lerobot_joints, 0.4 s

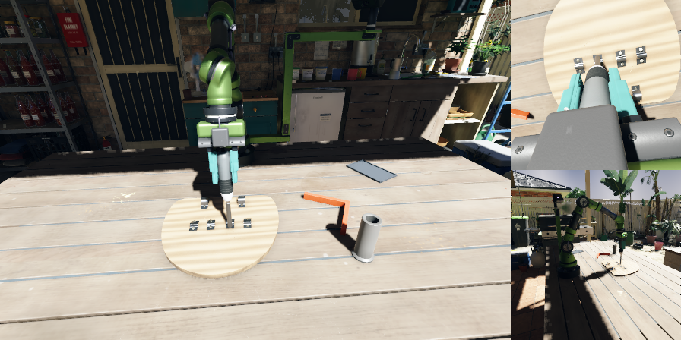R joints 3 18 2 100 -17 62 -17, 444 -10 165, 16 0 -99, -1 -100 0, 32. Camera 906 29 422, -88 5 -47, 7 100 -2
{"j1.pos": 2.7, "j2.pos": 18.1, "j3.pos": 1.5, "j4.pos": 100.1, "j5.pos": -16.9, "j6.pos": 61.6, "j7.pos": -16.8, "grip.pos": 34}

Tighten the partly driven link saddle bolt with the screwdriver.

{"j1.pos": 2.8, "j2.pos": 18.6, "j3.pos": 1.5, "j4.pos": 100.3, "j5.pos": -16.6, "j6.pos": 60.9, "j7.pos": -16.5, "grip.pos": 0}
